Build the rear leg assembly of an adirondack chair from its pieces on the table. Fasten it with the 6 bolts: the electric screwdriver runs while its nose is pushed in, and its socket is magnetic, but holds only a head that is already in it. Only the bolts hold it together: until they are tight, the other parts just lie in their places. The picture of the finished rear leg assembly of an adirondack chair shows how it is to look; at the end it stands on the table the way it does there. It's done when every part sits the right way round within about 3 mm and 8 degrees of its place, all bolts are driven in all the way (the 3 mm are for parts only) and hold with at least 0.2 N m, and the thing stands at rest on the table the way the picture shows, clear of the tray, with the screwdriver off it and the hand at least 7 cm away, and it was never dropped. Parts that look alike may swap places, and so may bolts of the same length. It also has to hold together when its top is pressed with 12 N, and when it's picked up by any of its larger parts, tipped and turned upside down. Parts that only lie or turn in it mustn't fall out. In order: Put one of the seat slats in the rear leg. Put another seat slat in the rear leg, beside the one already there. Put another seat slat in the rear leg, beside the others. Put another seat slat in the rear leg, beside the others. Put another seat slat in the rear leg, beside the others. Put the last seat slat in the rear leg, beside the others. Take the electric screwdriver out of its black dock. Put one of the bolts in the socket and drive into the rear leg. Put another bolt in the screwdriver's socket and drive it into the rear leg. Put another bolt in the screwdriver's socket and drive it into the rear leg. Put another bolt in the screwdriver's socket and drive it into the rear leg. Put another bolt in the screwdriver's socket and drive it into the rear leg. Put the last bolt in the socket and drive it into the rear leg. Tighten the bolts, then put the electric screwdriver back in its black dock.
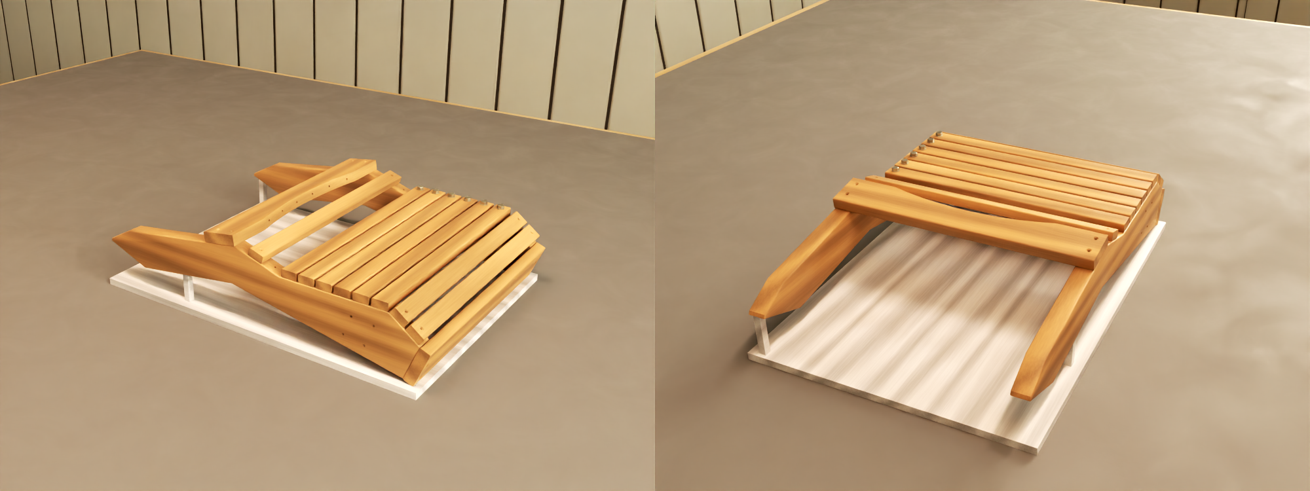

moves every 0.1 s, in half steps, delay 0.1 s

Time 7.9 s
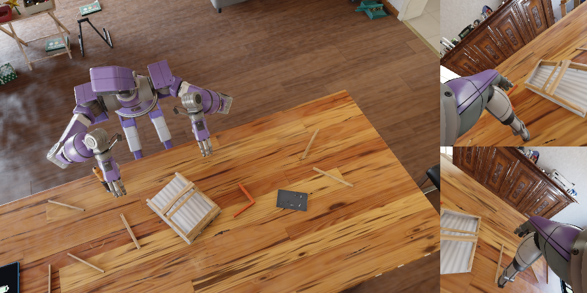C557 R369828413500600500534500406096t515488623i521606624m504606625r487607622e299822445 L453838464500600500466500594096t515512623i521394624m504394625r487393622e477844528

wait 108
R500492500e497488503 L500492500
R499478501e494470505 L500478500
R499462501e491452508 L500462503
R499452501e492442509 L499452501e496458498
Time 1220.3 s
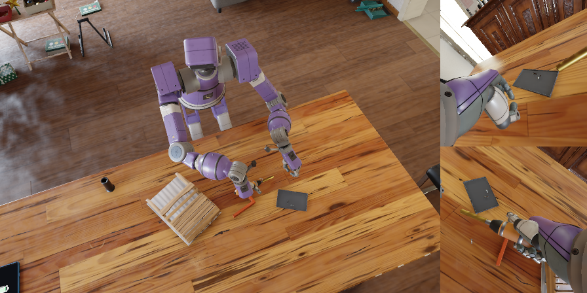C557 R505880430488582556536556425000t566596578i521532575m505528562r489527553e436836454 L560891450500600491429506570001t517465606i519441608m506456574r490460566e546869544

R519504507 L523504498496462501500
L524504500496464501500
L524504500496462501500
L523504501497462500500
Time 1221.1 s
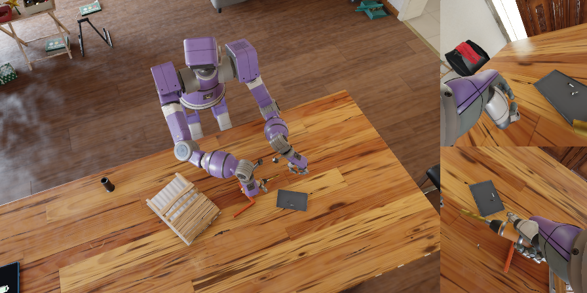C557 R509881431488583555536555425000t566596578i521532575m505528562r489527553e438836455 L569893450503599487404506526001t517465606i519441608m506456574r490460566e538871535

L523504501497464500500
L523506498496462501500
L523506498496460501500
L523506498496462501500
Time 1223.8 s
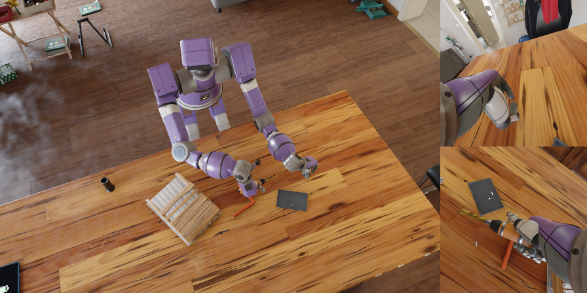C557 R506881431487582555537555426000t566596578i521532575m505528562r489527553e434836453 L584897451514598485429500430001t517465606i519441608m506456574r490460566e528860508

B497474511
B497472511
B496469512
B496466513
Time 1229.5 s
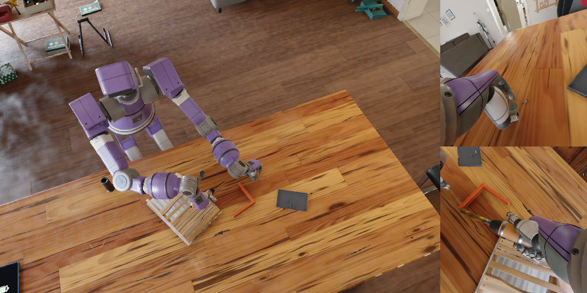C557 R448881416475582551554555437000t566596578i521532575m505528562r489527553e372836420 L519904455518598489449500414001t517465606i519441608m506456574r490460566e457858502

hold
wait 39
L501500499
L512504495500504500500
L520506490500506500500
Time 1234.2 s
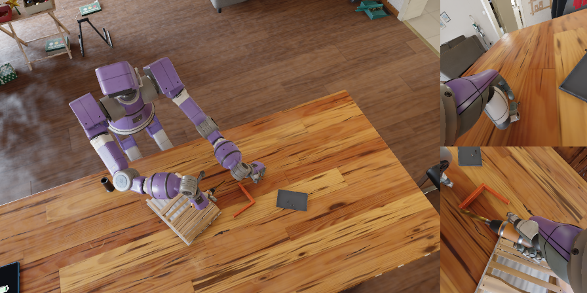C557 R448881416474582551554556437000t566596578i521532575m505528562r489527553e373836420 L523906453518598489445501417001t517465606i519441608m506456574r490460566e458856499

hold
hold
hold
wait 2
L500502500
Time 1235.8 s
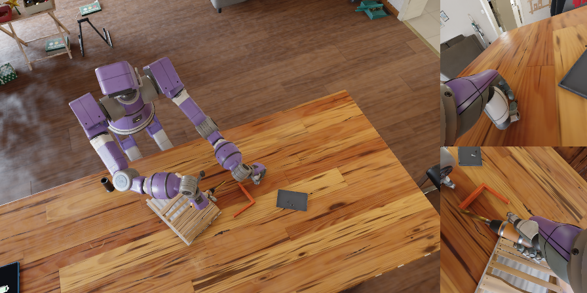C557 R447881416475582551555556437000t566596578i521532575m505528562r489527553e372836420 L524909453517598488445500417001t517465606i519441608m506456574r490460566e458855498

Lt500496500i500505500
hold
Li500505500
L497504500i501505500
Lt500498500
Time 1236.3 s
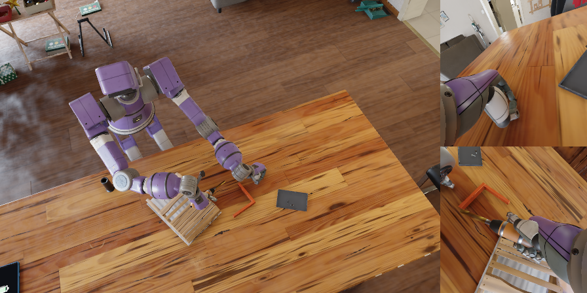C557 R447881416474582551555556437000t566596578i521532575m505528562r489527553e372836420 L524909453517598489445500417000t517461606i519445608m506456574r490460566e458855498

Lt500497501
Lt500501500i500501500e482506486
L499502499t500498498i500503498m500500498r500500499
L499496499t501498498m500500497r500500497
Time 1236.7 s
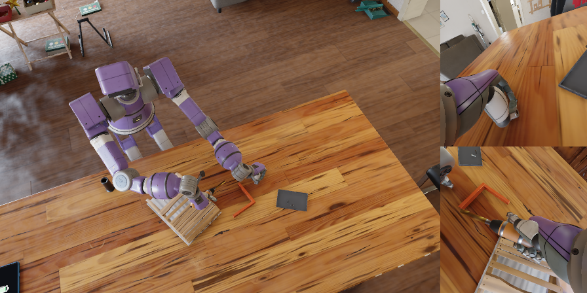C557 R447881416474582551554556437000t566596578i521532575m505528562r489527553e372836420 L524909453517598488445500417000t517460606i519447608m506456574r490460566e457856498

L500482500t501496498i501504498m500500497
L500468500i501504498m500500497r500500497
L499470501m500500497r500500497
L499484501m500500497
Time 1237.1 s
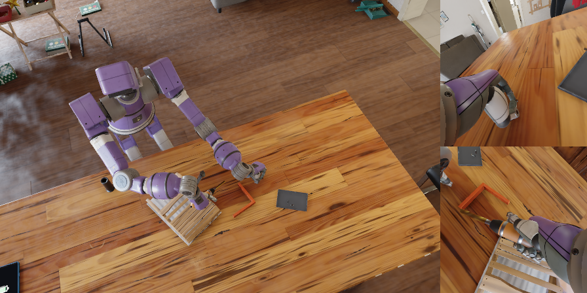C557 R447881416474582551554556437000t566596578i521532575m505528562r489527553e372836420 L524906453517598488444500417000t518461606i520448608m506456571r490460563e456856498

Lm500500497r500500497
Lm500500497r500499497
Lm500500497
Lm500500497r500499498
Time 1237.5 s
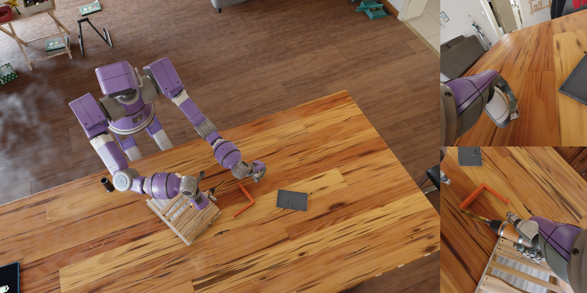C557 R448881416474582551554556437000t566596578i521532575m505528562r489527553e372836420 L524904453517598489445500417000t518461606i520448608m506456567r490459559e456856498

Lm500500497r500499498
Lm500499498
Lr500499499
Lm500499499r500499499
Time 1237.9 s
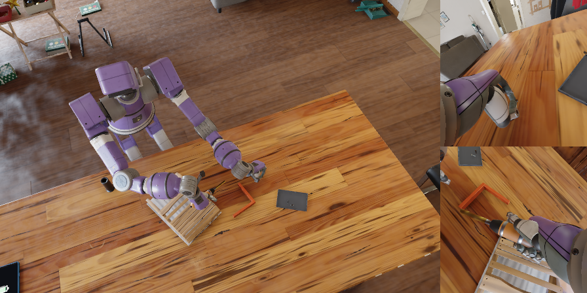C557 R447881416474582551554556437000t566596578i521532575m505528562r489527553e372836420 L524904453517598489445500417000t518461606i520448608m506455563r490458556e456856498

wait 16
L497498500499504499500
L490494498499512496500
L483490496498522491500
L476488494497530487500
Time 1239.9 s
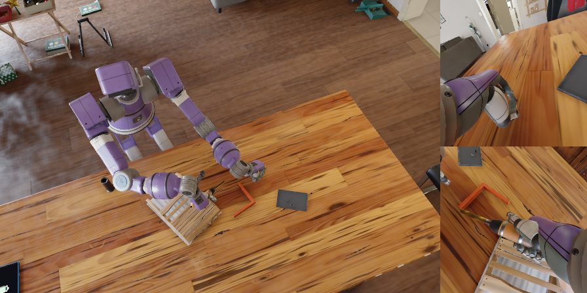C557 R448881416474582551554556437000t566596578i521532575m505528562r489527553e372836420 L522903452518597487440500420000t518461606i520448608m506455563r490457556e455858500

L472486493495534486500
L471484494495534486500
L471484494495534486500
L471486494495536486500
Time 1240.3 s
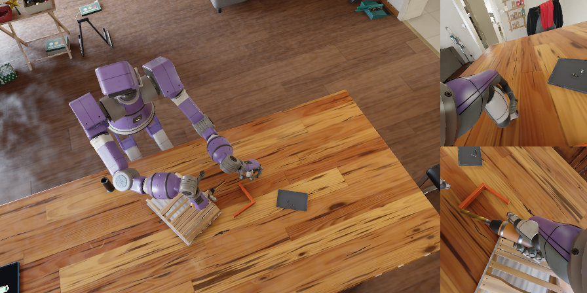C557 R447881416474582551554556437000t566596578i521532575m505528562r489527553e372836420 L516899451525594478421506439000t518461606i520448608m506455563r490457556e451867513

L472486493495536486500
L471486494497534487500e501514558
L471486494497534487500
L473484494495536486500
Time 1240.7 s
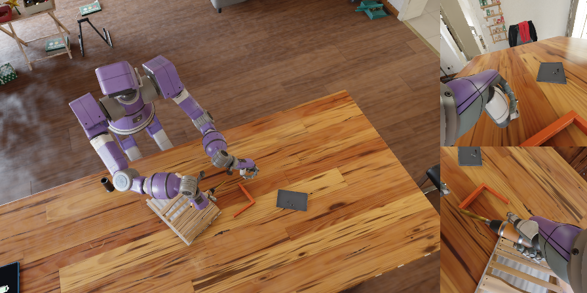C557 R447881416474582551554556437000t566596578i521532575m505528562r489527553e372837420 L510896449527591469409513460000t518461606i520448608m506455563r490457556e451870524

L473484494494536487500
L472484496495536486500
L473484494495534486500
L473484494495534486500
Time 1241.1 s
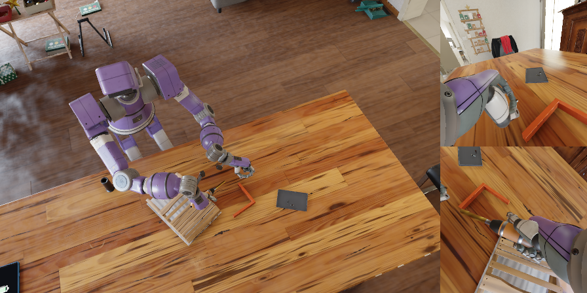C557 R447881416474582551554556437000t566596578i521532575m505528562r489527553e372837420 L505893447527587459404522483000t518461606i520448608m506455563r490457556e451871536

L473484494494534487500
L473486494494536487500e518484553
L473486494495536486500
L473486494495536486500
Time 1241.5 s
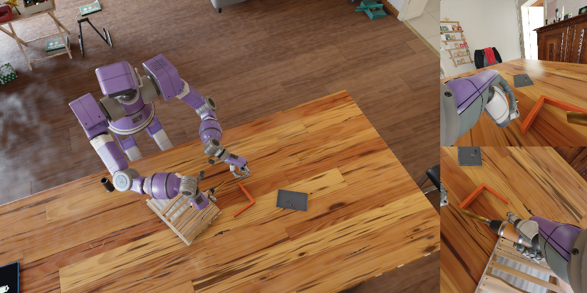C557 R447881416474582551554556437000t566596578i521532575m505528562r489527553e372837420 L500890446525583451405530503000t518461606i520448608m506455563r490457556e453869543

L472484493495536486500
L473484494497536487500
L475484493495536486500
L475486493494534487500
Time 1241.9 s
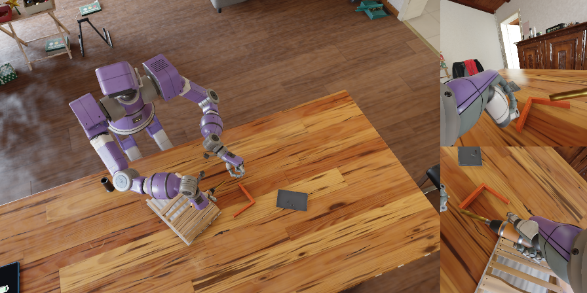C557 R447881416474582551554556437000t566596578i521532575m505528562r489527553e372837420 L494886444520580443412540526000t518460606i520448608m506455563r490457556e457865552

L472484493494536487500
L473484494495536486500e528466529
L476486494497532487500
L483490496498524491500
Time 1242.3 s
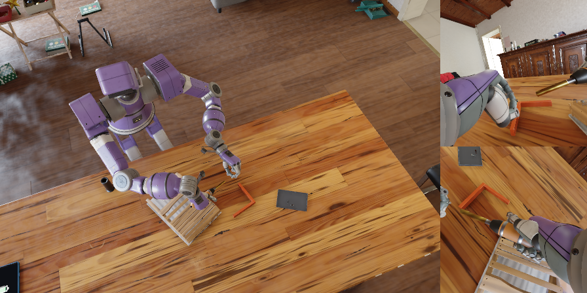C557 R447881416474582551554556437000t566596578i521532575m505528562r489527553e372837420 L488883442513576437426550545000t518460606i519448608m506455563r490457556e461859559

L485492492498516494500
L487492488
L487494488
hold
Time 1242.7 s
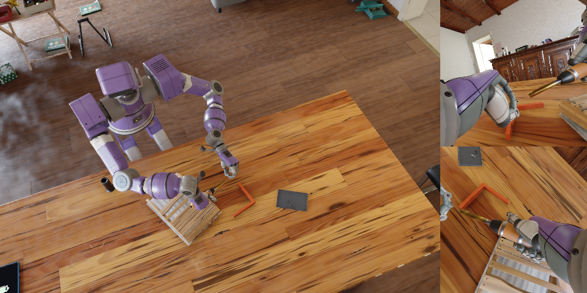C557 R447881416474582551554556437000t566596578i521532575m505528562r489527553e372837420 L485881440510575434432553551000t518460606i519448608m506455563r490457556e463857560

hold
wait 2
L500500500t501496498i501505497
L497498497t501492496i501508495m500500501r500500501
L495498494t501490495i501509494
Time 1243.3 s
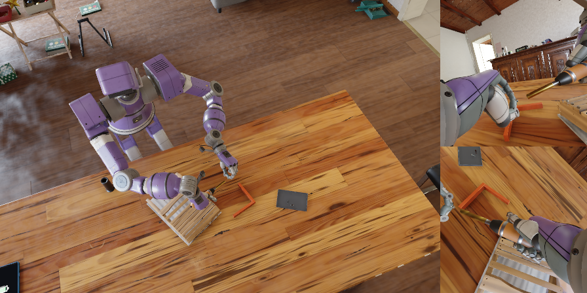C557 R447881416474582551554556437000t566596578i521532575m505528562r489527553e372837420 L484881440510575434432553551000t518460606i520448608m506455563r490457556e463857559

L492498491t501490494i501510493
L492498491t501490494r500500499
Lm500500499
L496498498
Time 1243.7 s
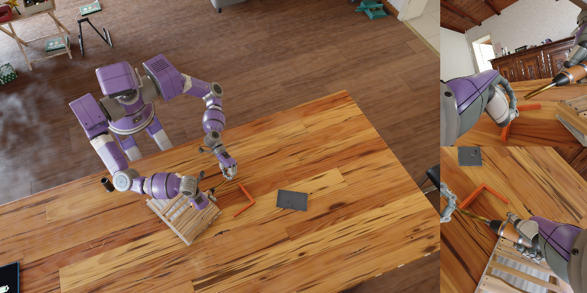C557 R447881416474582551554556437000t566596578i521532575m505528562r489527553e372837420 L483881438510575435432553551000t517460606i519448608m506455563r490457556e462859558

hold
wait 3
Lt503490494
hold
hold
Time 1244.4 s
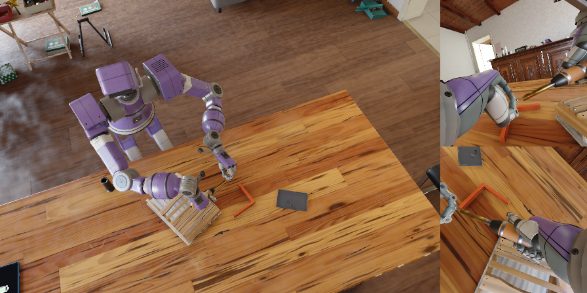C557 R447881416474582551554556437000t566596578i521532575m505528562r489527553e372837420 L483881438510575435432553551000t517460606i519448608m506455562r490457555e462859558

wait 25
L497500497
L492498494
L489498494
L490496495
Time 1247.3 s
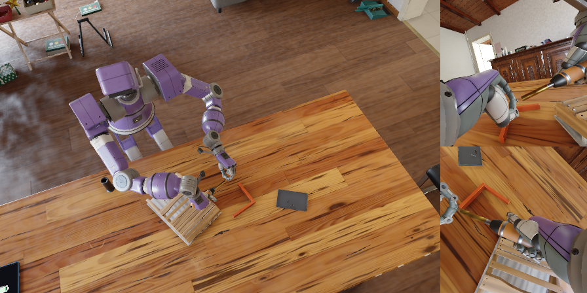C557 R447881416474582551554556437000t566596578i521532575m505528562r489527553e372837420 L482881437510575434432553551000t517460606i519448608m506455562r490457555e462859557

L493498495
L496498496
L496500496
hold
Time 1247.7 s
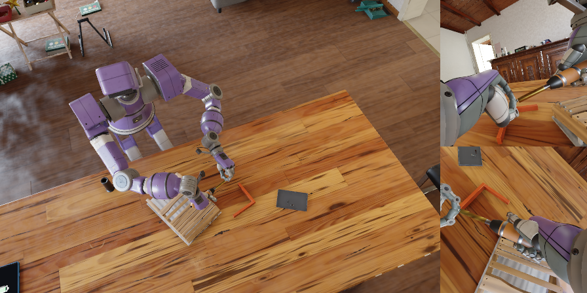C557 R447881416474582551554556437000t566596578i521532575m505528562r489527553e372837420 L481880436510575435432553551000t517460606i519448608m506455562r490457555e462860556

L496498498
hold
L497498497
hold
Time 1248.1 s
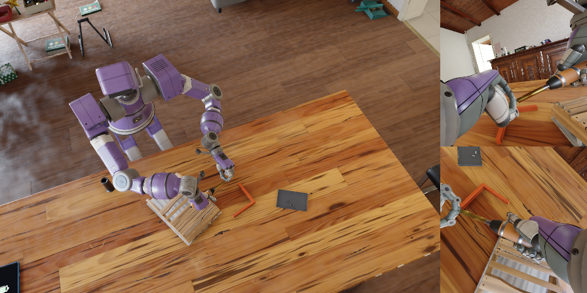C557 R447881416475582551554556437000t566596578i521532575m505528562r489527553e372837420 L480880436510575435432553551000t517460606i519448608m506455562r490457555e462860556

L499498499
hold
L497498500
hold
L497500500
L497502497
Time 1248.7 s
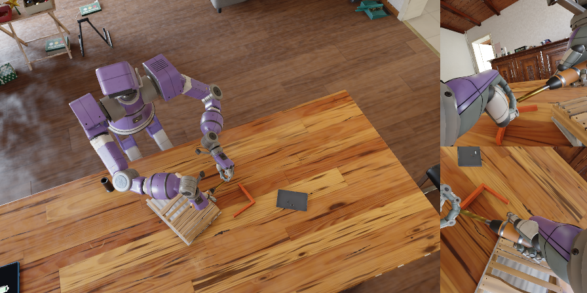C557 R447881416475582551554556437000t566596578i521532575m505528562r489527553e372837420 L480880436510575435432553551000t517460606i519448608m506455562r490457555e462860556

hold
L500500497
L500496497
L499496499
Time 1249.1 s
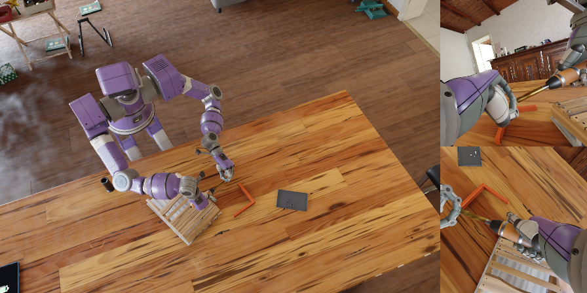C557 R447881416475582551554556437000t566596578i521532575m505528562r489527553e372837420 L480880436510575435432553551000t517460606i519448608m506455562r490457555e461860555

L495496497
L493496495
L491494492
L491494492
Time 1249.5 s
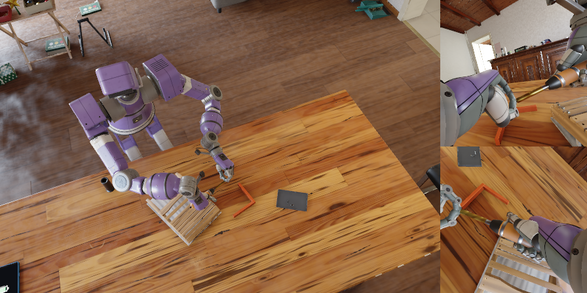C557 R447881416475582551554555437000t566596578i521532575m505528562r489527553e372837420 L480880435510575435432553551000t517460606i519448608m506455562r490457555e461861555

L492494494
L492494494499502501500
L495496494
hold
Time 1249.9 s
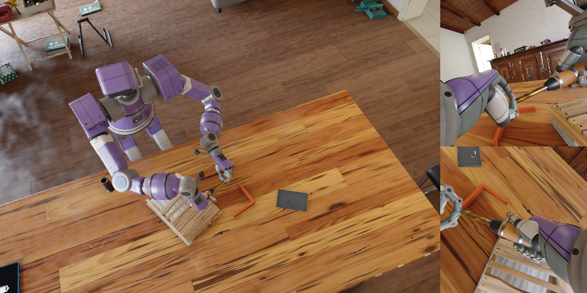C557 R447881416476582551555555437000t566596578i521531575m505528562r489527553e372837419 L479879434509575435432553551000t517460606i519448608m506455562r490457555e461861554

hold
L495498497
hold
Lt503489494
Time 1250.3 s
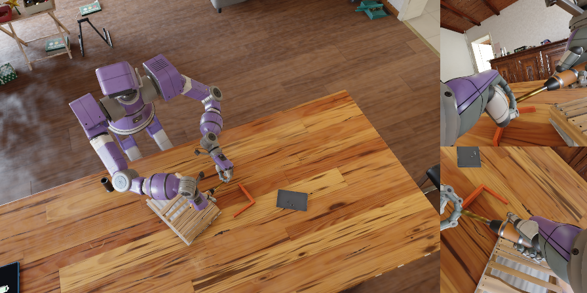C557 R447881415476582551554555437000t566596578i521531575m505528562r489527553e372837419 L479879434509575435432553551000t517460606i519448608m506455562r490457555e461861554

hold
hold
hold
Lt503490494i502509494r500499500
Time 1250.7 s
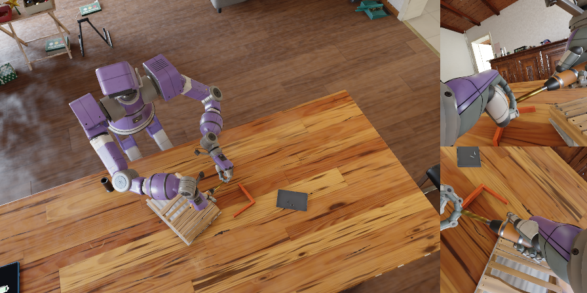C557 R447881415476582551554555437000t566596578i521531575m505528562r489527553e372837419 L479879434509575435432553551000t517460606i519448608m506455562r490457555e461861554

L497498500t503492495i502508495
L501502504t502493496i501507496
L504504507t502494496i501506496
L505504509t502494497i501505497
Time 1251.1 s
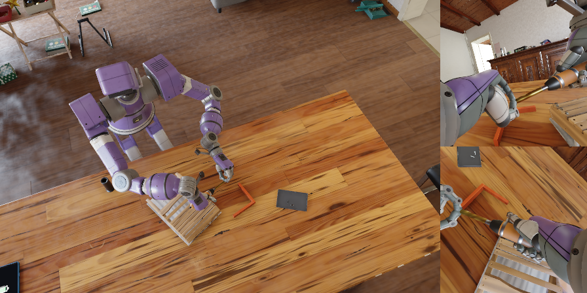C557 R447881416475582551555555437000t566596578i521532575m505528562r489527553e372837420 L479880435509575434432553551000t517460607i519448608m506455562r490456555e461860555

L508504509t502495497e505490509
L509506510
L509504508
Lt500495497i501504498
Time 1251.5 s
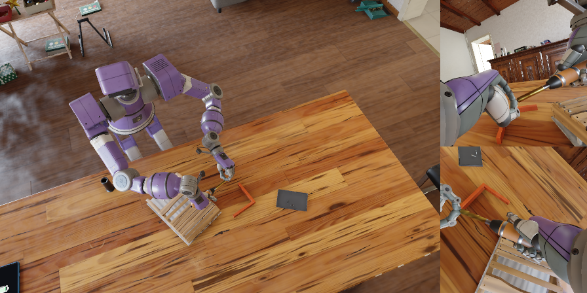C557 R448881416474582551554556437000t566596578i521532575m505528562r489527553e373836420 L481881437509575434432553551000t519461607i519448608m506455562r490456555e462859557

Lm500500501r500501501
hold
hold
hold
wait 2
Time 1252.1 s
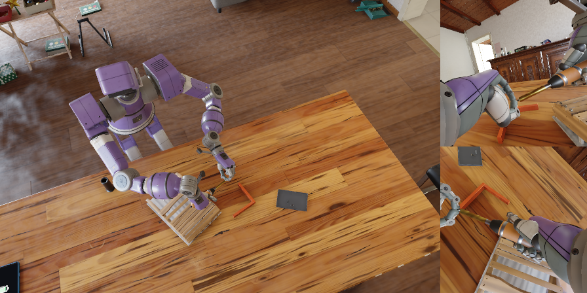C557 R448881416474582551554556437000t566596578i521532575m505528562r489527553e373836420 L481881437509575434432553551000t519461607i520448608m506456564r490457556e462859557

Lm500501501
Lr500500501
hold
hold
hold
hold
hold
Lt499496497
hold
hold
hold
Li500503498
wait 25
Lt500496498
L505502506t500499499i500501499
L511504512t500501500i500499500
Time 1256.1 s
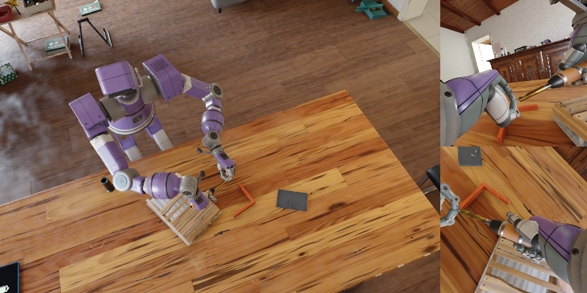C557 R448881416474582551554556437000t566596578i521532575m505528562r489527553e372836420 L481881437509575434432553551000t518461606i519448608m506456564r490457557e462859557

L523508523
L529510530t500503500i499496500m500500501r500500501
L523508523t500506500i499492500m500501505r500502504
L511504509t499504500i499493500m500500505r500502506
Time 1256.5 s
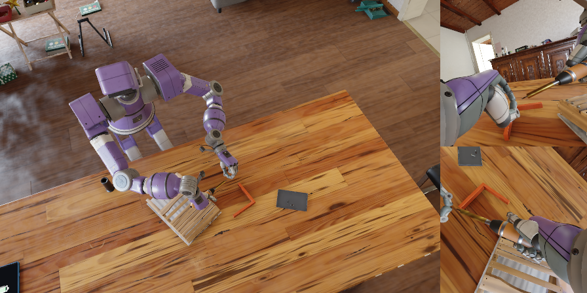C557 R447881416474582551554556437000t566596578i521532575m505528562r489527553e372836420 L486882442509575434432553551000t518462606i519446608m506456565r490457558e463856562

Lm500500503r500502506
Lm500500502r500501505
Lm500500502
hold
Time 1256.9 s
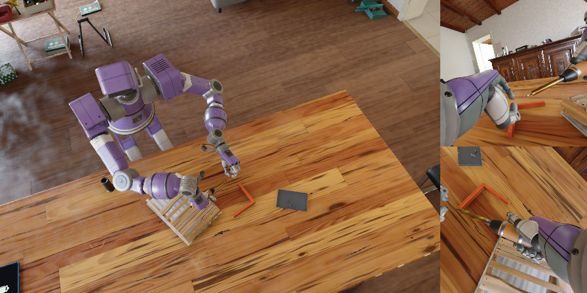C557 R447881416474582551554556437000t566596578i521532575m505528562r489527553e372836420 L487883442509575434432553551002t517466606i518440608m506456569r490460564e463856562

Lm500500502
Lm500500502
Lm500500502
Lm500500502
Lm500500502
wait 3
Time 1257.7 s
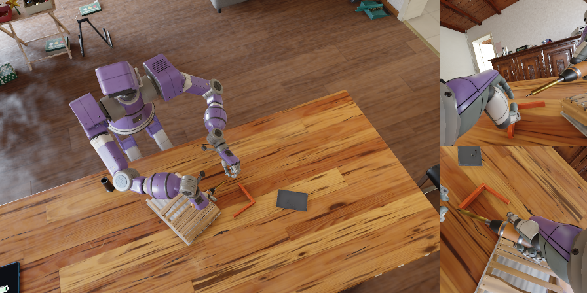C557 R447881416474582551554556437000t566596578i521532575m505528562r489527553e372836420 L486883442509575434432553551003t517466606i518440608m506457574r490460566e463856562

hold
hold
hold
hold
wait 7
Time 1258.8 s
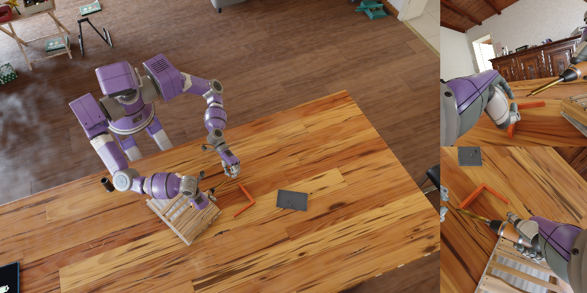C557 R447881416474582551554556437000t566596578i521532575m505528562r489527553e372836420 L486883442509575434432553551003t517466606i518440608m506457574r490460566e463856562

hold
hold
hold
hold
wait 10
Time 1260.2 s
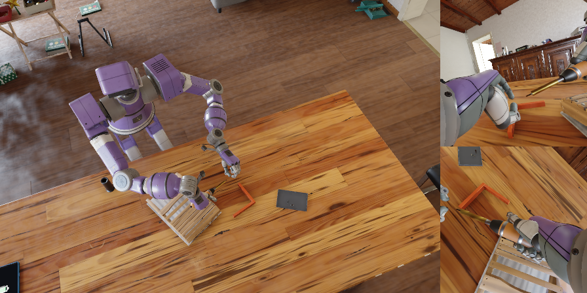C557 R447881416474582551554556437000t566596578i521532575m505528562r489527553e372836420 L486883442509575434432553551003t517466606i518440608m506457574r490460566e463856562

hold
hold
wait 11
R501494499496496498500 L504500504
R504490499490490498500 L509502510
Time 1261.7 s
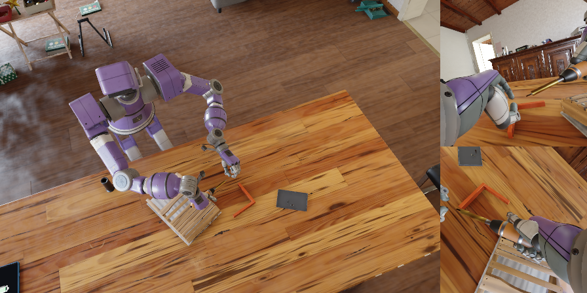C557 R448881416474583550555555437000t566596578i521532575m505528562r489527553e372836420 L487883442509575434432553551003t517466606i518440608m506457574r490460566e463856562

R506484500483484496500 L515506516503502497500
R508480500478478496500 L519506518506508495500
R510476499473472494500 L511502509508514491500
R511476501473472494500 L499498496511520488500
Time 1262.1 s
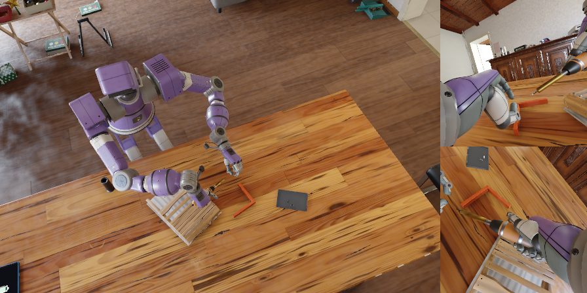C557 R449878415471589536564546438000t566596578i521532575m505528562r489527553e373835419 L489884445509576436435553555003t517466606i518440608m506457574r490460566e464854564

R508478500473472494500 L486492481514522485500
R508476500473472494500 L476488470515524484500
R508478500473472494500 L469486466515526484500
R507478502473472494500 L468484464515526484500
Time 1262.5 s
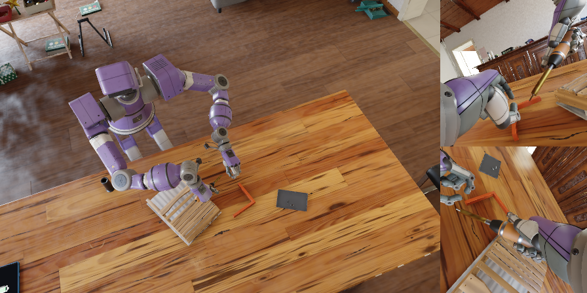C557 R450874415469594512577532445000t566596578i521532575m505528562r489527553e372833418 L486882441507581442451553569003t517466606i518440608m506457574r490460566e471847561

R506480500475472496500 L467484465515526484500
R507478499475472496500 L467482463515526484500
R507478499473472494500 L468484464515526484500
R507480499475472493500 L469488466514524485500
